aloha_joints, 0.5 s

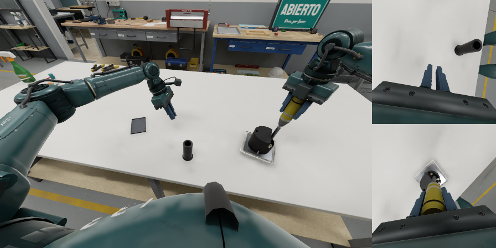R joints 94 46 -85 83 -88 98 82, 527 -278 227, 0 0 -100, -71 -71 0, 37. L joints 79 37 -83 73 103 -79 -59, 546 157 123, -8 -39 -92, -100 5 7, 11. Torso joints 358. Base. Camera 109 15 528, 69 13 -71, 18 -98 0
[1.387, 0.638, -1.450, 1.269, 1.804, -1.374, -1.026, 0.10, 1.643, 0.810, -1.482, 1.447, -1.536, 1.719, 1.427, 0.34, 0.358, 0.000, 0.000, 0.000]

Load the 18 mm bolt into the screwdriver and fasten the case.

[1.387, 0.639, -1.450, 1.271, 1.803, -1.373, -1.025, 0.10, 1.638, 0.813, -1.483, 1.451, -1.539, 1.715, 1.427, 0.00, 0.358, 0.000, 0.000, 0.000]
